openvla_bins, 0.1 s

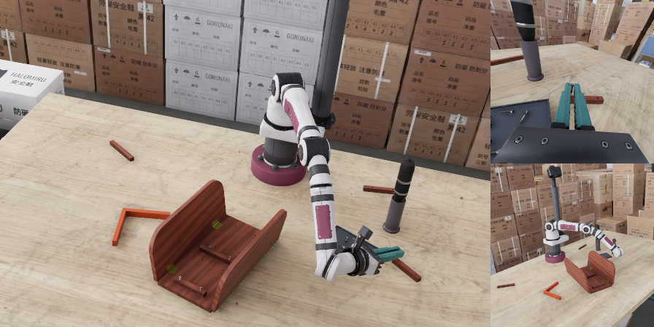R 391 228 1681, 80 -6 60, 54 52 -67, 6. Camera 1195, 7 -80 -59

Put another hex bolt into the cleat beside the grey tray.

128 130 129 128 128 128 0
